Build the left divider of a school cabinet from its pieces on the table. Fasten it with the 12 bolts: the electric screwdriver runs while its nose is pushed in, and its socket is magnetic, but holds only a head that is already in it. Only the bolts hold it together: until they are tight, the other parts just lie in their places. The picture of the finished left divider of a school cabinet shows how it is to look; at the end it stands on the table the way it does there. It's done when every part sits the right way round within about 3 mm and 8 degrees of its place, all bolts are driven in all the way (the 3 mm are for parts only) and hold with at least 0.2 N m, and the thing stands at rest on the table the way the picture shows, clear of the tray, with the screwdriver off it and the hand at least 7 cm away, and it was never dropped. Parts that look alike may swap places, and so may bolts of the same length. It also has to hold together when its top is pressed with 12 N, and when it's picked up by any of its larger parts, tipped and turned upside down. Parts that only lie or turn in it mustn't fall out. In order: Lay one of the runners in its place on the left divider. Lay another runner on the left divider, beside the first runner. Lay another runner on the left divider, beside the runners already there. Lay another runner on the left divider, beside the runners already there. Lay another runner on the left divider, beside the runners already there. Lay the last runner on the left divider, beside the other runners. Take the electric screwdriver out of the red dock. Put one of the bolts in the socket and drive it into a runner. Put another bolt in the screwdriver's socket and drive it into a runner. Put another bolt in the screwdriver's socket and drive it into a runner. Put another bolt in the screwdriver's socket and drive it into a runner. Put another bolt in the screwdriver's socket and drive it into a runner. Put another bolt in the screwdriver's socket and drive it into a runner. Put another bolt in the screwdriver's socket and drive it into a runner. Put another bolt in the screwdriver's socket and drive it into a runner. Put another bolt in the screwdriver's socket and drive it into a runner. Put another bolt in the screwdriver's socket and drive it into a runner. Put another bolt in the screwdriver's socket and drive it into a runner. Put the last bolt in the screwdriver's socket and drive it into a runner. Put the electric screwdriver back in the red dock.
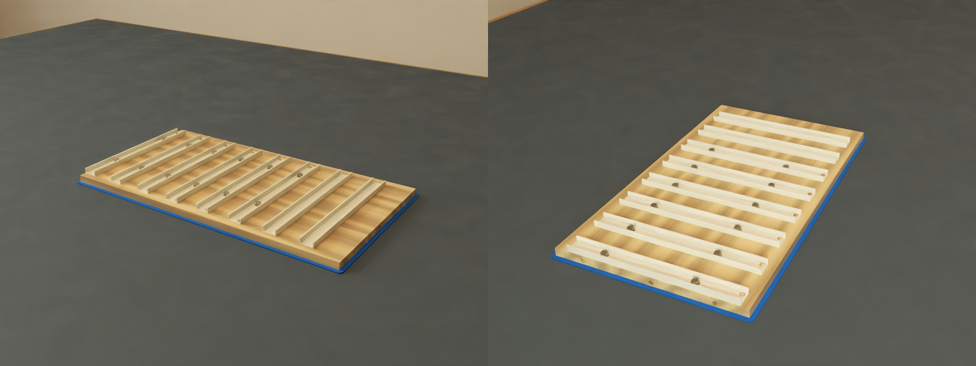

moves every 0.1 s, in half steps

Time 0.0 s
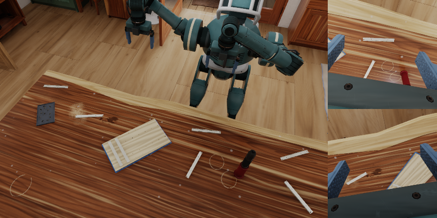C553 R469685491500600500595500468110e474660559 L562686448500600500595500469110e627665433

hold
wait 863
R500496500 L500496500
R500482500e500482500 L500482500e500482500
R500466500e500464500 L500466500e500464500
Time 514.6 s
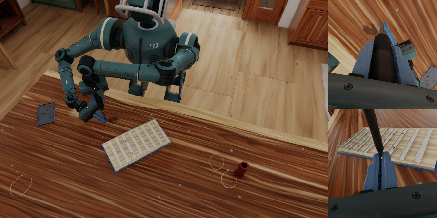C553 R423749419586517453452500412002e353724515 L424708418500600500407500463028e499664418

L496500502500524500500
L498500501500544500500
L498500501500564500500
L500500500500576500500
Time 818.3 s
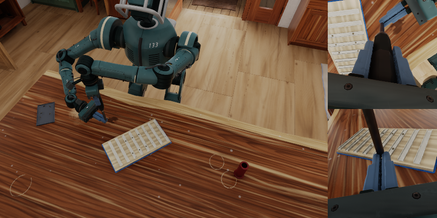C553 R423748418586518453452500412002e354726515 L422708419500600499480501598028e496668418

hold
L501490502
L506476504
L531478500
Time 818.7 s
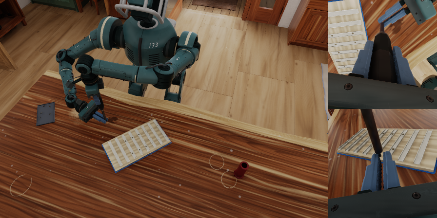C553 R423748418586518453452500412005e354725515 L423706420499600500480500598028e497667417

L561496496501500497500
L579516488
L588526487
L590532487
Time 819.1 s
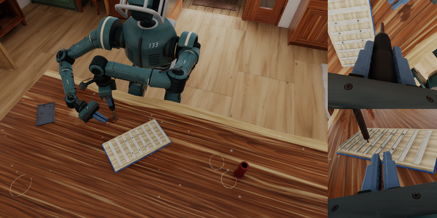C553 R423748418586518453452500412005e354725515 L438709418500600500480500598028e512669411

L592534491
L594534490
L595532492
L588532493
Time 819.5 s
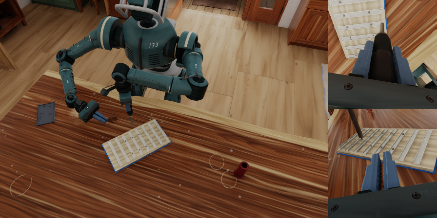C553 R423748418586518453452500412005e354725515 L458716416500600500480500598028e532674407

L577532497500498500500
L555530499
L533526499
L514516497
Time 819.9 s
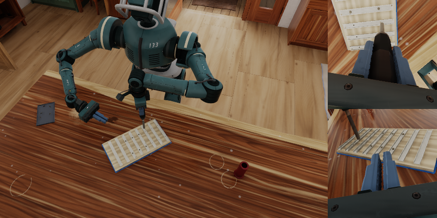C553 R423748418586518453452500412005e354725515 L471722416499600500479500598028e546679408

L504506498
hold
L500498500
hold
hold
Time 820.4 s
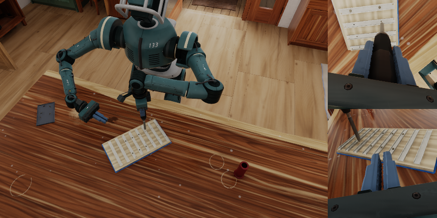C553 R423748418586518453452500412005e354725515 L472724415500600500479500598028e546679408

hold
hold
hold
hold
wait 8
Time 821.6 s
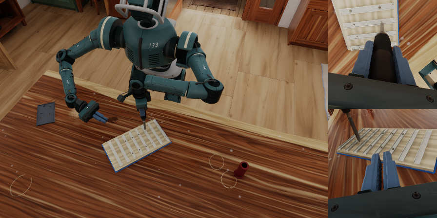C553 R423748418586518453452500412005e354725515 L472724415500600500479500598028e546679408

hold
hold
hold
hold
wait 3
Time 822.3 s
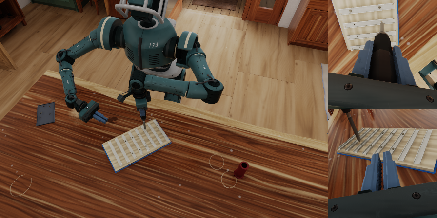C553 R423748418586518453452500412005e354725515 L472724415500600500479500598028e546679408

hold
hold
hold
hold
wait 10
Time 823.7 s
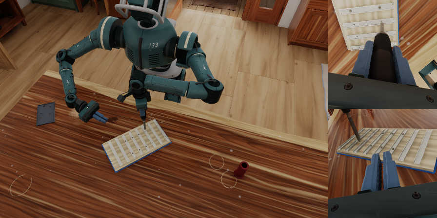C553 R423748418586518453452500412005e354725515 L472724415500600500479500598028e546679408

hold
hold
hold
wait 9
L500500500
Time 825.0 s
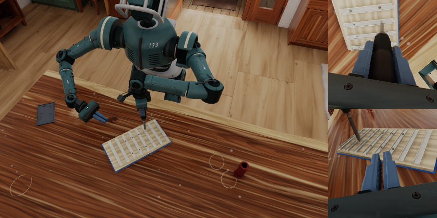C553 R423748418586518453452500412005e354725515 L472724415500600500479500598028e546679408

L501504497
L500508496
L500508496
L499506498
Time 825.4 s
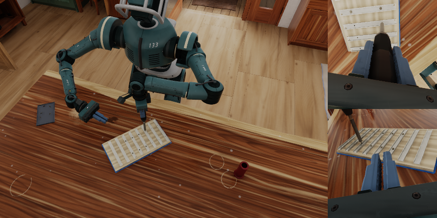C553 R423748418586518453452500412005e354725515 L472726415500600500479500598028e546680408

L500506500
L501506502
L503506501
L502504499
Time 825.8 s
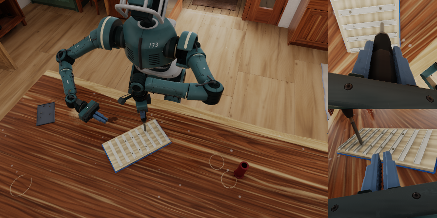C553 R423748418586518453452500412005e354725515 L472727415499600500479500598028e546681408

hold
hold
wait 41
L497502499
hold
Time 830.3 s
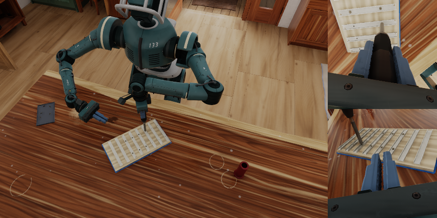C553 R423748418586518453452500412005e354725515 L472727415500600500479500598028e546681408

L495502498
hold
hold
L497500499
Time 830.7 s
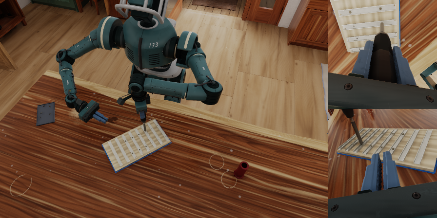C553 R423748418586518453452500412005e354725515 L471727414501600500479500598028e545681408

hold
hold
L503498501
hold
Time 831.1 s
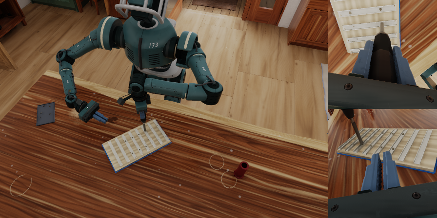C553 R423748418586518453452500412005e354725515 L471728414500600500479500598028e546681408

hold
hold
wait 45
L500502500
L500506500
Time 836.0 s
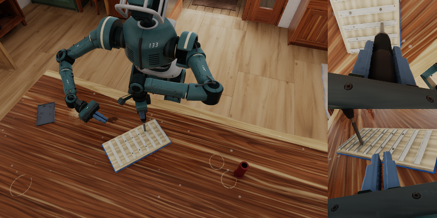C553 R423748418586518453452500412005e354725515 L471728414500600500479500598028e546681408

L503508501
L503508501
L500510500
L500510500
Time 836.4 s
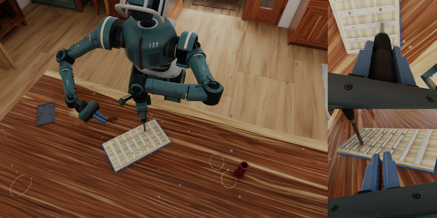C553 R423748418586518453452500412005e354725515 L471729415499600500479500598028e546682408

hold
hold
R500500500 L502508499
L502510499
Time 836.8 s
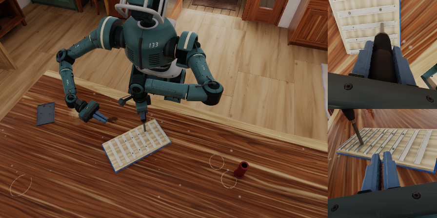C553 R423748419586518453452500412005e354725515 L471729414499600500479500598028e546682408

L503510501
R500500500500500500504
R489502501498500505500
R472504503495498512500 L500510500
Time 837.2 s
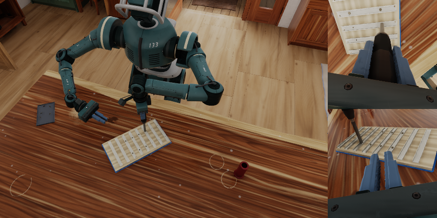C553 R422748419586520453452497412009e354725515 L472730415499600500479500598028e547682408

R447502511491494527500
R424502519488490542500
R411502523481484555500
R404504527480478566500 L502510499
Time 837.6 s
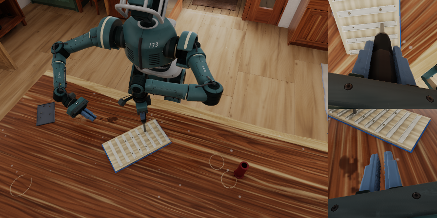C553 R405749423579543457466472410009e350716519 L471730415499600500479500598028e546682408

R400508529480470571500
R399514531485464571500
R395516531488460569500
R395516531490456568503
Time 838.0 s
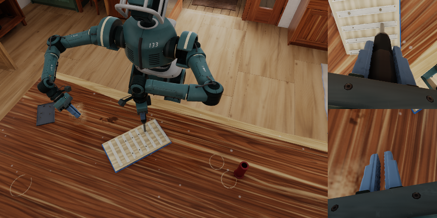C553 R386751429561572467505455411009e347706522 L472730414499600500479500598028e547682408

R396518529495450565503
R397518528501448563503
R398518530506446560496
R398518534509444556500e497486486
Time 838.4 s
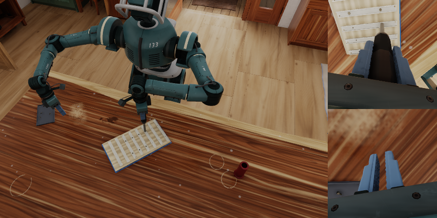C553 R360755437526596486562472427006e346704519 L472730414499600500479500598028e547682408

R398520534511446548500 Le500496500
R399524531514454540500
R412528525512468528500
R429530514508480516500
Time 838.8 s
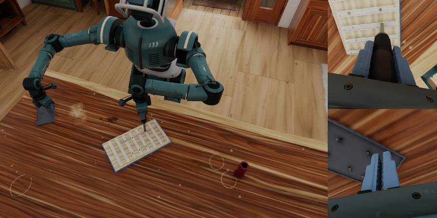C553 R339760443503600498585497448005e346702518 L472730414499600500479500598028e547682408

R454532506505490509500
R480530501
R496520500
hold
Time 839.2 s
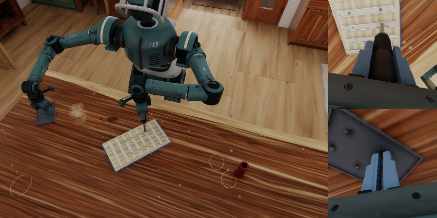C553 R335765443500600500587500450005e346703517 L472730414499600500479500598028e547682408

R499502498
hold
hold
R502500499
hold
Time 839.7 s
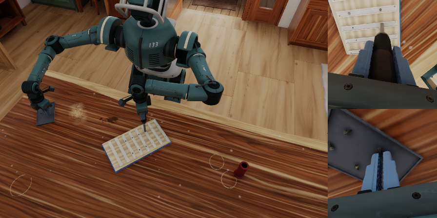C553 R335765443500600500587500450005e346703517 L472730414499600500479500598028e547682408

hold
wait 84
R497506499
R495514498
R496516497
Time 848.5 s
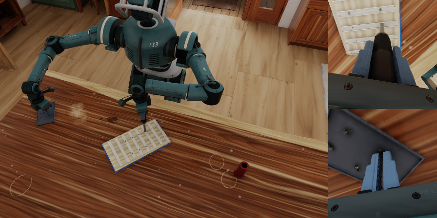C553 R334766443500600499587500450005e346704517 L472730414499600500479500598028e547682408

R497512499
R500506500
hold
R500502500500500500495
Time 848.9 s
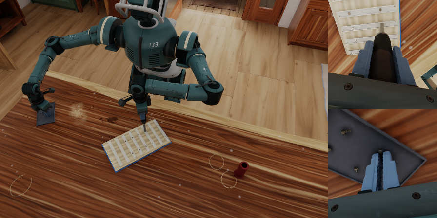C553 R334768443500600500587500450005e347704516 L472730414499600500479500598028e547682408

hold
hold
R500502500
hold
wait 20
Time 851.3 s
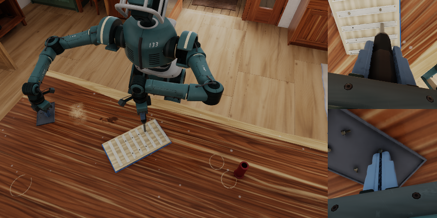C553 R334768443500600499587500450002e347704516 L472730414499600500479500598028e547682408

R500492500 L503498501
R502476499 L503484501
R519460493497506495500 L498464501500496500500
R545452483495514489500 L491442500500488500500
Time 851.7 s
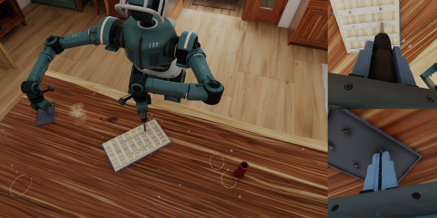C553 R336763442501600499586498449002e346703517 L472726414499600500478500598028e547680408

R570456475492524480500 L472442503499472498500
R590464470488536468500 L452454507499452498500
R601472469487546457500 L437464510500432500500
R606480470490552449500 L433470510500418500500
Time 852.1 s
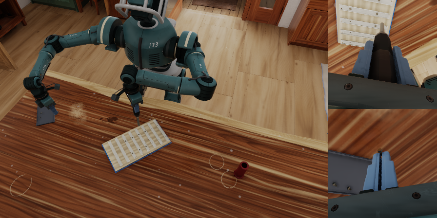C553 R354755436521597488567477430002e346703518 L462716416500600500446500584028e536673408

R609486471493554443500 L430474509500412500500
R609488471497552441500 L429474510498412501500e435464513
R607486472502550438500 L430472509498412501500
R607484472505548435500 L432470508500412500500
